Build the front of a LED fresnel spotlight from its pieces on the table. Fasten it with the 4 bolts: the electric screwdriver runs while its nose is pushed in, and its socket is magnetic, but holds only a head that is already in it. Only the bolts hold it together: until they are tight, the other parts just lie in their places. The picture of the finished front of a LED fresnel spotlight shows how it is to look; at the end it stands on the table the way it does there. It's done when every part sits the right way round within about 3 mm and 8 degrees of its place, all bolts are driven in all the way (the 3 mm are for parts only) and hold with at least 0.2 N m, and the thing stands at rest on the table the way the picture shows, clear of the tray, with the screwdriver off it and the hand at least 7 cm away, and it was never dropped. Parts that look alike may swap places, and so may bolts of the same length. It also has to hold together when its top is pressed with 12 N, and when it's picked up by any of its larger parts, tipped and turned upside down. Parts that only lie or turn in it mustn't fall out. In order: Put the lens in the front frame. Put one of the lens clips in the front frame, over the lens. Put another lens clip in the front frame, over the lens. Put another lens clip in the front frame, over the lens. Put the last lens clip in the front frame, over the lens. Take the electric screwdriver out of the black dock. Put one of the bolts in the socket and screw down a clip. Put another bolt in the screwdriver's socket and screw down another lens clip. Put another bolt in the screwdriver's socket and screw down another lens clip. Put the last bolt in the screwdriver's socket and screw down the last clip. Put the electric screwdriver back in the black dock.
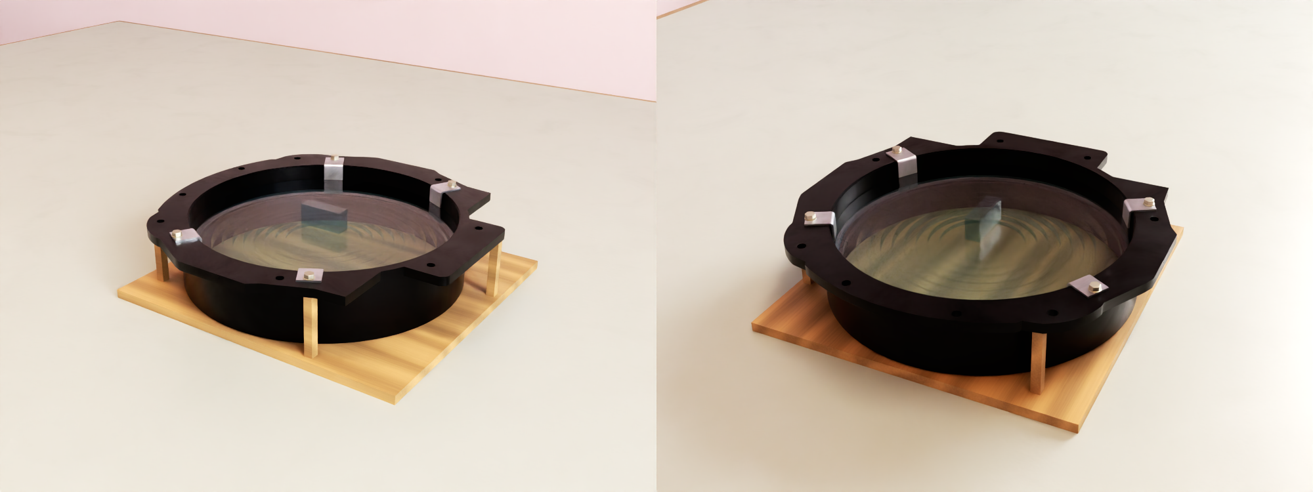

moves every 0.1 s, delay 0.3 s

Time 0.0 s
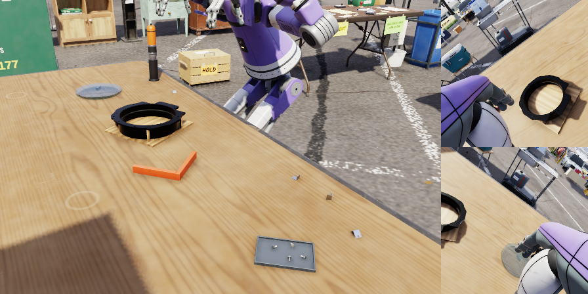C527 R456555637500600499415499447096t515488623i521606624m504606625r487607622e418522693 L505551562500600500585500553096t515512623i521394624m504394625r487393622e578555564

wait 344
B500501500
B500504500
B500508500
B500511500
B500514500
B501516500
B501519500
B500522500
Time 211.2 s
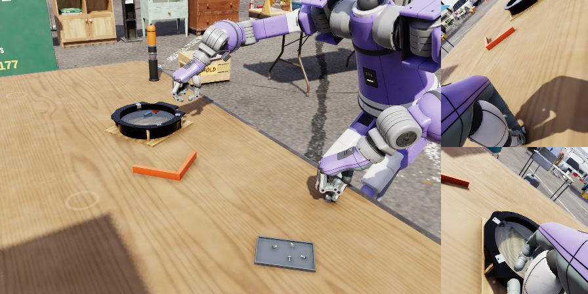C527 R474613549495600498414495449005t517533606i518562608m507543574r490540566e524572634 L570628442500600500597500476000t515460625i516447626m506457574r490460566e662558445

Lm500500497r500500497
Lt501494498m500500497
Lm500500497r500499498
hold
Lr500499499
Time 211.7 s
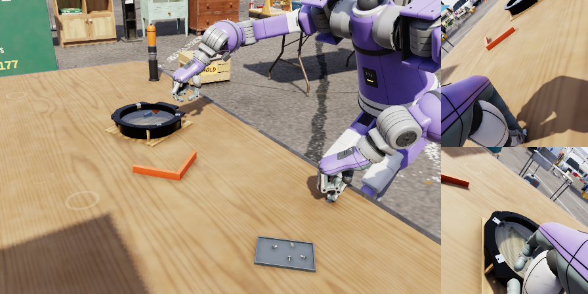C527 R474613549495600498414495449005t517533606i518562608m507543574r490540566e524572634 L570628442500600500597500476000t515458624i517450625m506456568r490460561e662558445

R500497500
R500492500
R499482500
R499473500
R500465500
R500458500
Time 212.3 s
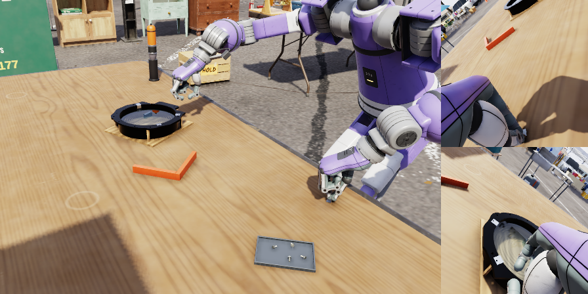C527 R474610549495600498414495449005t517533606i518562608m507543574r490540566e524571634 L570628442500600500597500476000t515458624i517450625m506456567r490458559e662558445

R500459500
R500463501
R500474500
R500483499 Lt502495499
R501492499
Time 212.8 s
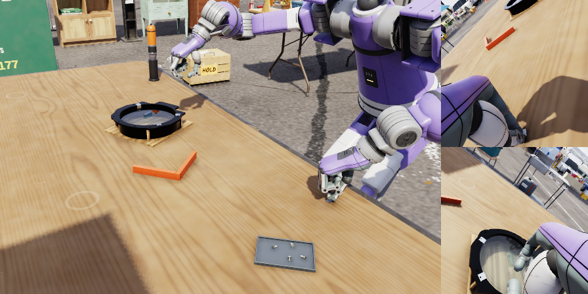C527 R473591550495600498414495449005t518533606i518562608m507543574r490540566e521566632 L570628442500600500597500476000t515458624i517450625m506456567r490458559e662558445

hold
R500500500 Lt502494498
hold
hold
hold
hold
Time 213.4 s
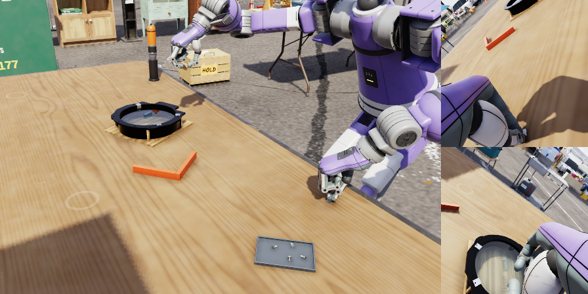C527 R474585550495600498414495450005t518533606i518562608m507543574r490540566e520563630 L570628442500600500597500476000t515458624i517450625m506456567r490458559e662558445

L500497501
L498492501
L493484504
L485475508500499500500
L475473515500497500500e483494496
L464479522501494500500
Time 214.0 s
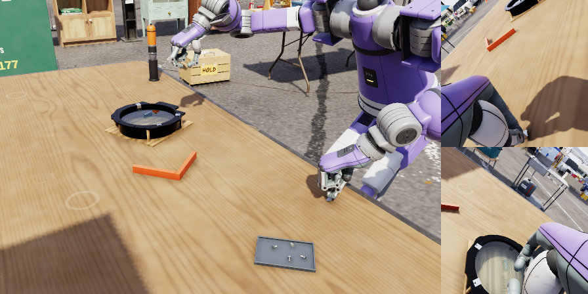C527 R474585550495600498414495449005t518533606i518562608m507543574r490540566e520563630 L569626442500600499597500476000t516458624i517450625m506456567r490458559e663558445

L457487527501492501500
L455492529500492501500
L454492529500492501500
L455492528500492501500
L454492528500492502500e453501505
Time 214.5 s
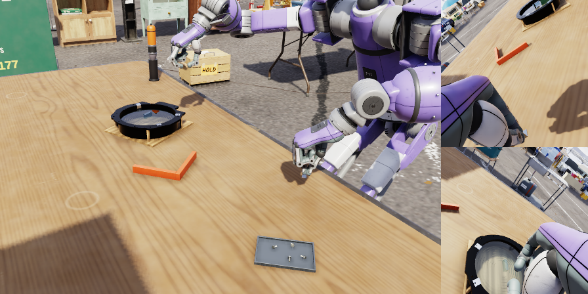C527 R474585550495600498414495450005t518533606i518562608m507543574r490540566e520563630 L552616452499600500599501485000t516458624i517450625m506456567r490458559e652557443

L453493528500493502500
L453493528500493501500
L455493528500492501500
L455492527500492502500t501494498
L456493527500492502500e455499520
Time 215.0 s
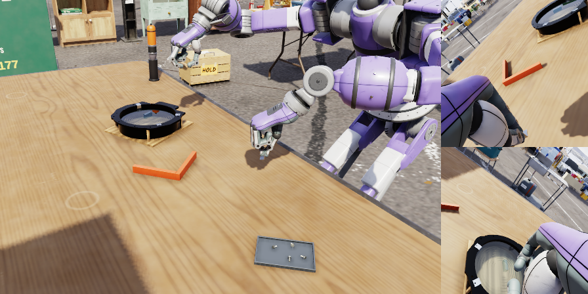C527 R474585550495600498414495450005t518533606i518562608m507543574r490540566e520563630 L528612466497600501600503498000t516458624i517450625m506456567r490458559e628559444

L457494527500492501500
L461494525499493501500
L469494520499495502500
L479497513500497501500
L489498507500498501500
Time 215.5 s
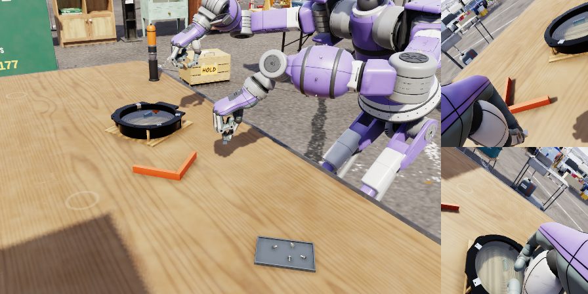C527 R473585550495600498414495450005t518533606i518562608m507543574r490540566e520563630 L503608481496600500599504514000t516458624i517450625m506456567r490458559e599559456

hold
L499500500
hold
hold
hold
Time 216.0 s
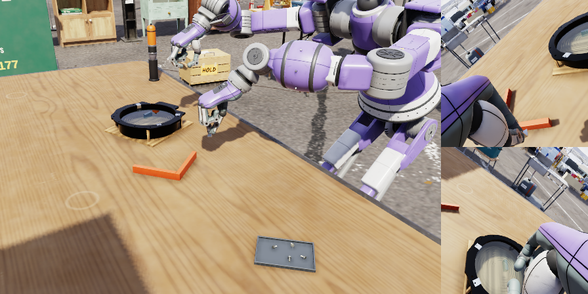C527 R474585550495600498414495449005t518533606i518562608m507543574r490540566e520563630 L497607484494600500598506517000t516458624i517450625m506456567r490458559e594559460

B500499500
B501496500
B503492500
B505488500
B506484500
B506481500
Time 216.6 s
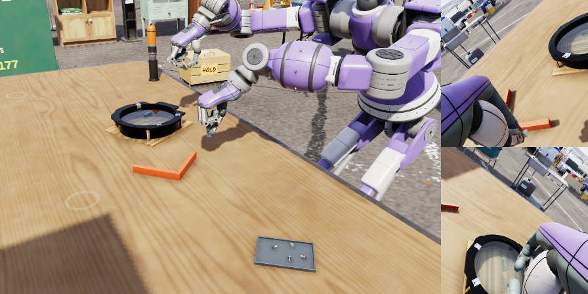C527 R473585550495600498414495449005t518533606i518562608m507543574r490540566e520563631 L496607485494600500598506517000t516458624i517450625m506456567r490458559e593559460

B507477500
B509474499
B510471499
B511469499
B511467500
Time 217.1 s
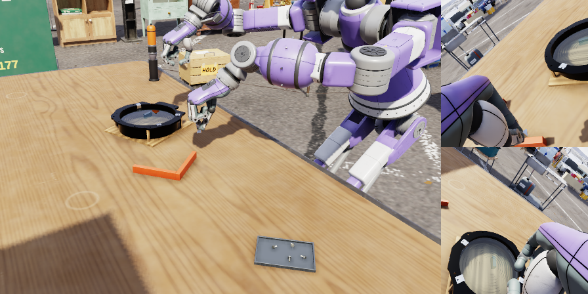C527 R465585557495600498414495450005t518533606i518562608m507543574r490540566e512563636 L488607491494600500598506517000t516458624i517450625m506456567r490458559e586559466

B512465500
Lt500495499 B513462500
B514461499
B514460499
Lt501494498 B514459499
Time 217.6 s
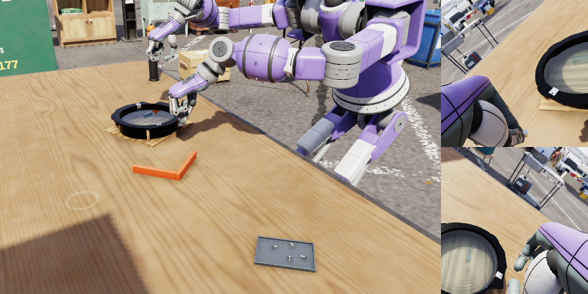C527 R451585568495600498414495450005t518533606i518562608m507543574r490540566e499563648 L474607503494600500598506517000t516458624i517450625m506456567r490458559e572559477

Lt502494498 B514459500
B514459500
Lt502495498 B514460500
B513462499
B513462499
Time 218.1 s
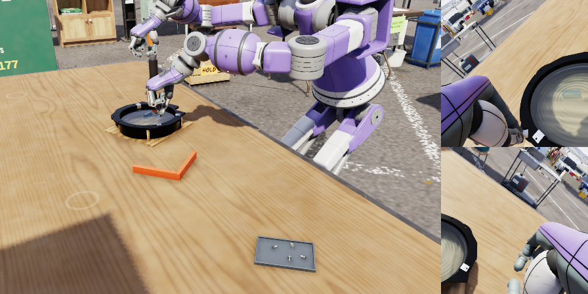C527 R433585582495600498414495450005t518533606i518562608m507543574r490540566e482563661 L456607517494600500598506516000t515457624i517450625m506456567r490458559e555559491

B512464499
B512465500
B511469500
B510472500
B509474500
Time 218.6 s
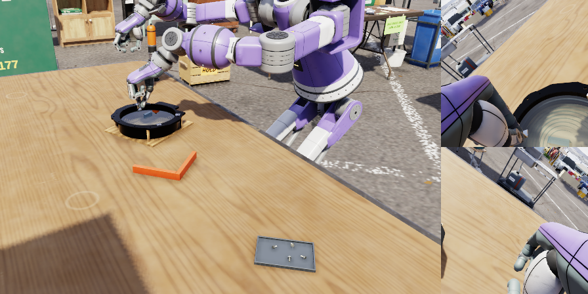C527 R417585596495600498413495450005t518533606i518562608m507543574r490540566e466563675 L440607530494600500599506516000t515457624i517450625m506456567r490458559e538559504

B508477500
B506481499
B505484499
B504488500
B503491500
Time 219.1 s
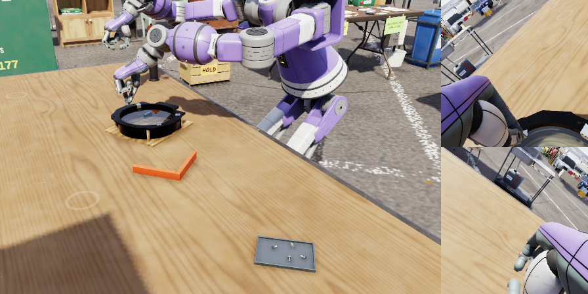C527 R405585605496600498413495450005t518533606i518562608m507543574r490540566e453563685 L428607540494600500599506516000t515457624i517450625m506456567r490458559e526559514

hold
Lt502495498
hold
hold
hold
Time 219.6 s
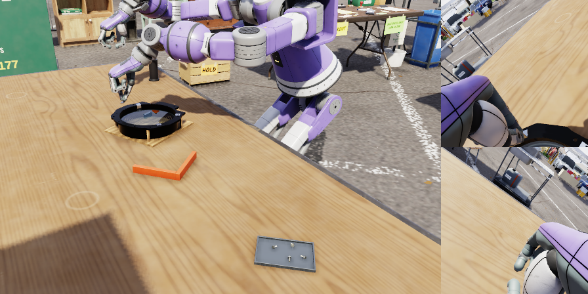C527 R402585609496600498413495450005t518533606i518562608m507543574r490540566e449563689 L424607543494600500599506516000t515457624i517450625m506456567r490458559e521559518

hold
hold
hold
hold
hold
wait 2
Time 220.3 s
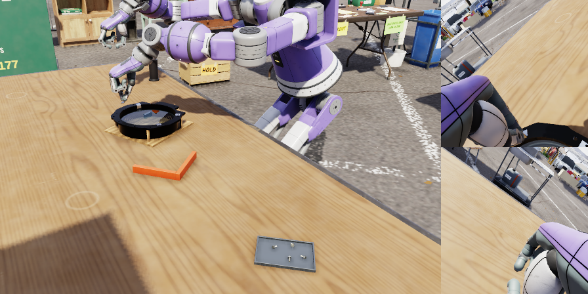C527 R402585609495600498413495450005t518533606i518562608m507543574r490540566e449563689 L425607543494600500599506516000t515457624i517450625m506456567r490458559e522559518

hold
L500500499
L501501495
L503502491500499500500
L504503490
L503503491
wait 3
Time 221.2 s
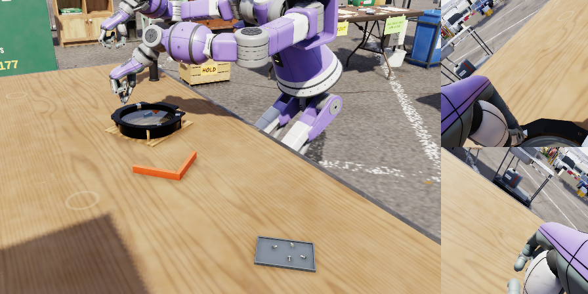C527 R402585608495600498413495450005t518533606i518562608m507543574r490540566e449563689 L426608540494600500598506517000t515457624i517450625m506456567r490458559e523560517

L500500500
hold
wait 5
Lt502495499
hold
hold
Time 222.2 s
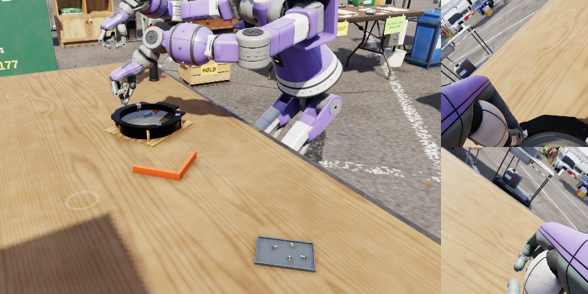C527 R402585609495600498413495450005t518533606i518562608m507543574r490540566e449563689 L426608539494600500598506517000t515457624i517450625m506456567r490458559e524560516

hold
hold
L500505501499498501500
L500511501498496502500i501503499
L499515502497495503500
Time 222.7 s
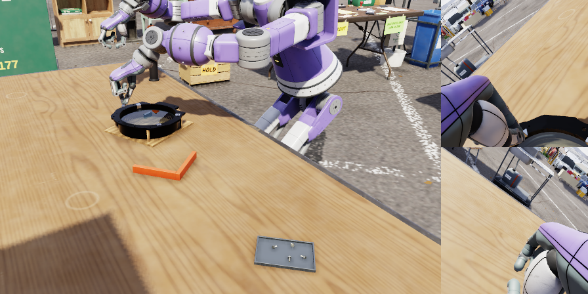C527 R402585609495600498413495450005t518533606i518562608m507543574r490540566e449563689 L426608539494600500598506517000t516458624i517450625m506456567r490458559e524560516

L498516502497495503500
L499515502498497502500i500503499
L500511501t501494498
L500506500
hold
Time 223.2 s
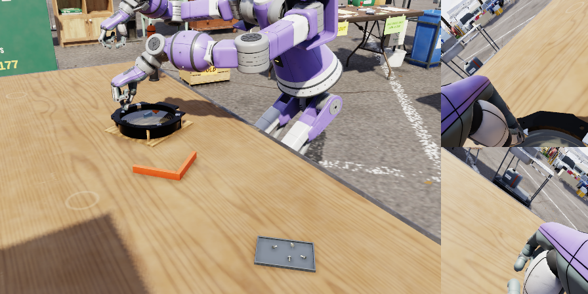C527 R402585609495600498413495450005t518533606i518562608m507543574r490540566e449563689 L425615539490599495597510524000t516458624i517451625m506456567r490458559e523565518

hold
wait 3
L501501500
hold
L501502500
L500503500
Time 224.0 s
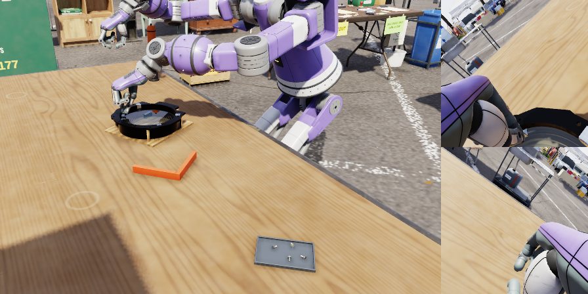C527 R402585609495600498413495450005t518533606i518562608m507543574r490540566e449563689 L425617539490599495597511524000t516458624i517451625m506456567r490458559e523566518

L500503500t500494498
L500502500
L500502499
hold
L500500500t502494498
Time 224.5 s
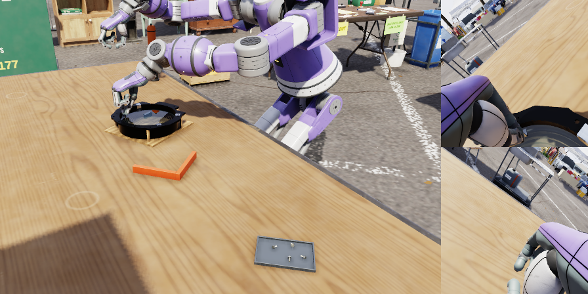C527 R402585609495600498413495450005t518533606i518562608m507543574r490540566e449563689 L426618539490599495597511524000t515457624i517451625m506456567r490458559e524566518

hold
hold
hold
hold
hold
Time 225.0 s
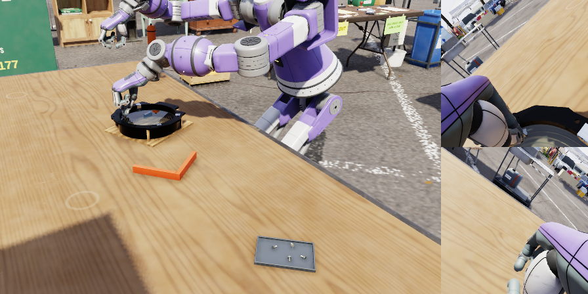C527 R402585609495600498413495450005t518533606i518562608m507543574r490540566e449563689 L426618539490599495597511524000t515457624i517450625m506456567r490458559e524566518

hold
Lt501497499i500502499
Lt500499500i500501500
Lt500501500i500499500
Lt500501500i499498501
Lt501501499i500497501
Lt501501499i499496501
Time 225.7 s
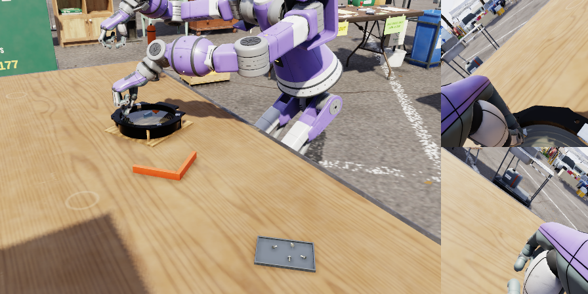C527 R402585609495600498413495450005t518533606i518562608m507543574r490540566e449563689 L426618539490599495597511524000t514459625i517451625m506456567r490458559e524566518

Lt501505500i499491501m500500502r500501502
Li499494500m500500505r500501504
Lt500503500i499494500m500500506r500501505
Lt500499500i500497499
Lt500499500m500500503r500500502
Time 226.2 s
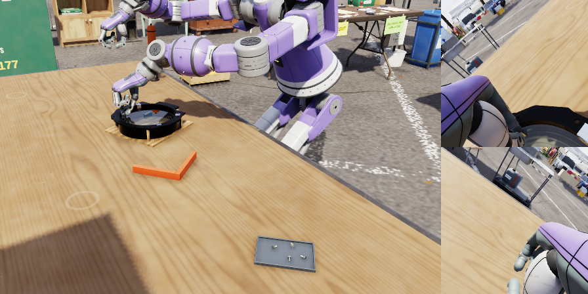C527 R402585609495600498413495450005t518533606i518562608m507543574r490540566e449563689 L426618539490599495597511524000t515463624i516446626m506457568r490459561e523566518

Lr500500502
Li500497500
hold
Li499497501
Li499497501
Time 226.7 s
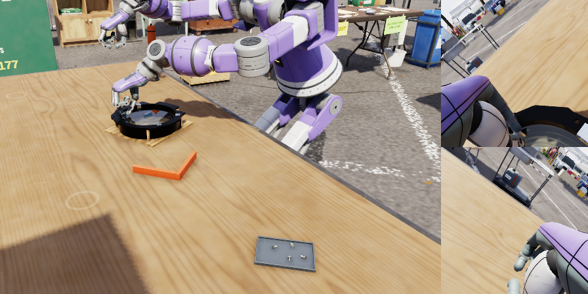C527 R402585609495600498413495450005t518533606i518562608m507543574r490540566e449563689 L426618539490599495597511524000t515463624i517445625m506457574r490460566e524566518

Li499496501
hold
Lt500501500i499495501
L500499500i499494501
L500498500t500503500i499492501
L499496499t500503500i498491501
L499495499t500503500i498491501
L499496500t500503500i498491501
L499497501i499497500
L498499501501506497500i500503499
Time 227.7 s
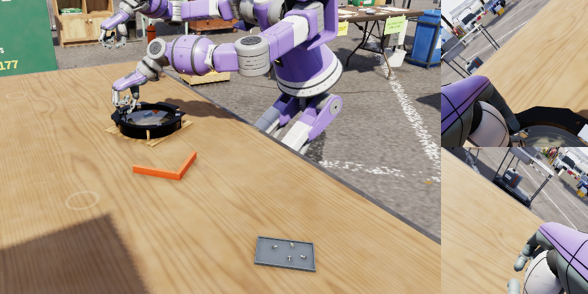C527 R402585609495600498413495450005t518533606i518562608m507543574r490540566e449563689 L426617539490599495597511524004t515466624i516440625m506457574r490460566e524566518

L495500500502513494500
L493500500502516493500i500503500
L492500500503516494500
L492499500502511496500i500501500
L492498500
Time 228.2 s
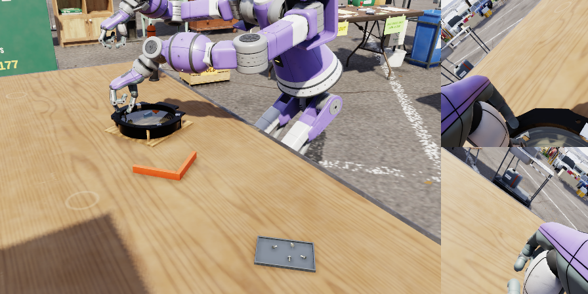C527 R402585609495600498413495450005t518533606i518562608m507543574r490540566e449563689 L424616539495600497599505512008t515469624i515436625m507457574r490460566e522564518

L492498500
L493499500
L493500500
L493500500
L493500501
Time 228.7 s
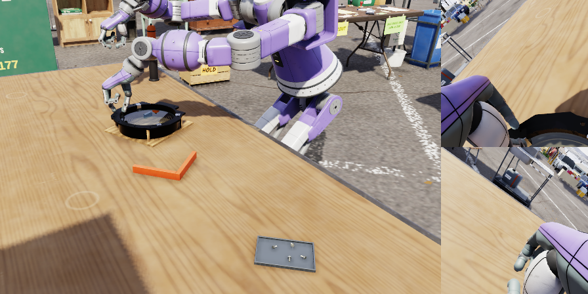C527 R402585609495600498413495450005t518533606i518562608m507543574r490540566e449563689 L420615539500600500600500500007t515469624i515438625m507457574r490460566e518563522

L494501501
L494501500
L495501500
L496500500
L497499499
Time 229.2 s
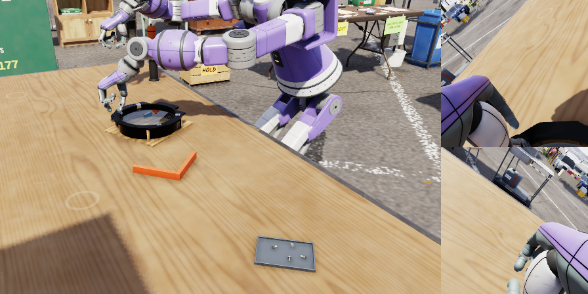C527 R402585609495600498413495450005t518533606i518562608m507543574r490540566e449563689 L417616539500600500600500500007t515469624i515438625m507457574r490460566e514563525

L498496500
L500492500
L503487494
L505484486
L505486485
